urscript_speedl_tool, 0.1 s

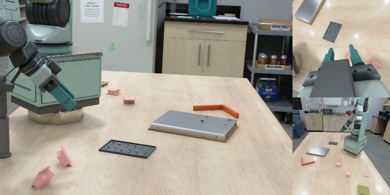R -190 329 1246, 65 73 21, 24 7 -97, 51. Camera 502, 1 24 97, 100 -4 0

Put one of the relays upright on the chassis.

speedl(in_tool([-0.201, 0.036, 0.114, -0.18, -0.20, 0.04]), a=5)
rq_move(118)
